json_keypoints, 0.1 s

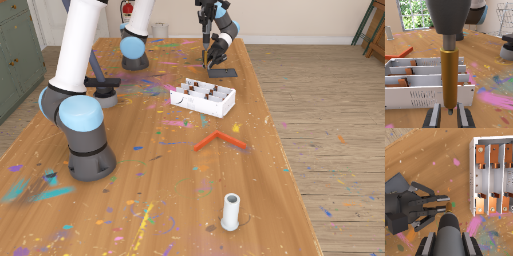R 442 159 1051, -1 1 -100, -50 -87 0, 32. L 452 181 870, -46 -81 -36, -87 50 -1, 20. Camera 396 -1185 1437, -1 83 -56, 100 1 0
{"right": {"points": [443.3, 157.5, 1171.0, 454.7, 181.6, 1051.1, 428.7, 136.6, 1050.9]}, "left": {"points": [507.5, 278.1, 913.3, 434.5, 191.0, 869.9, 469.1, 171.0, 870.1]}}

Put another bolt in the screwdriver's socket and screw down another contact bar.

{"right": {"points": [443.4, 157.4, 1174.5, 452.5, 177.4, 1054.6, 431.3, 140.7, 1054.4]}, "left": {"points": [508.0, 279.2, 912.8, 434.9, 192.1, 869.7, 469.6, 172.1, 869.9]}}
